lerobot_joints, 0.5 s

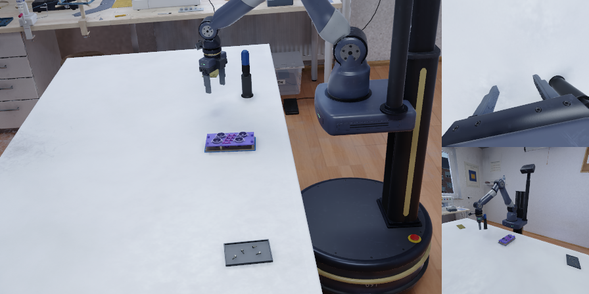R joints 11 43 82 0 56 25, 536 -92 74, -1 0 -100, -60 -80 0, 76. Torso joints 430. Base. Camera 443 1758 900, 4 -86 -51, -100 -1 -8
{"j1.pos": 11.0, "j2.pos": 42.8, "j3.pos": 81.7, "j4.pos": 0.2, "j5.pos": 55.7, "j6.pos": 25.4, "grip.pos": 69, "t1.pos": 430.0, "forward.pos": 0.0, "left.pos": 0.0, "turn_left.pos": 0.0}

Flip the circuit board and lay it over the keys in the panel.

{"j1.pos": 23.5, "j2.pos": 51.0, "j3.pos": 68.6, "j4.pos": 0.2, "j5.pos": 60.7, "j6.pos": 38.0, "grip.pos": 69, "t1.pos": 430.0, "forward.pos": 0.1, "left.pos": 0.2, "turn_left.pos": 0.0}
